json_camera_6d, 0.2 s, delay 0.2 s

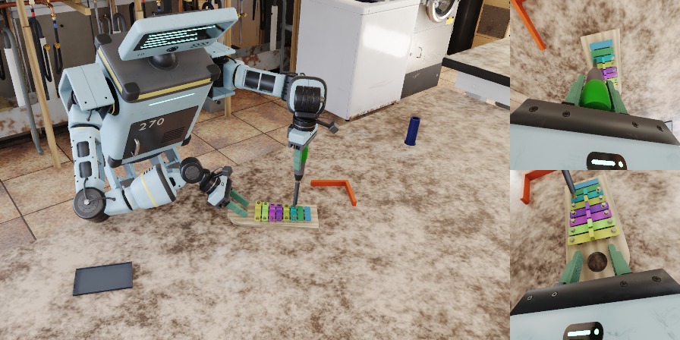R -34 120 1495, 76 58 31, -5 52 -85, 48. L 135 -23 1423, -5 84 55, -45 47 -76, 37. Base. Camera 915, 3 -85 -53
{"right": {"position": [-0.034, 0.120, 1.495], "rotation": [0.651, -0.629, -0.425, -0.050, 0.523, -0.851], "gripper": 0.048}, "left": {"position": [0.135, -0.023, 1.423], "rotation": [0.890, 0.284, -0.357, -0.453, 0.468, -0.759], "gripper": 0.037}, "base": [0.000, 0.000, 0.000]}

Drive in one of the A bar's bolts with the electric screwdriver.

{"right": {"position": [-0.035, 0.124, 1.498], "rotation": [0.661, -0.621, -0.421, -0.052, 0.523, -0.851], "gripper": 0.048}, "left": {"position": [0.136, -0.020, 1.419], "rotation": [0.746, 0.424, -0.514, -0.662, 0.392, -0.638], "gripper": 0.028}, "base": [0.000, 0.000, 0.000]}
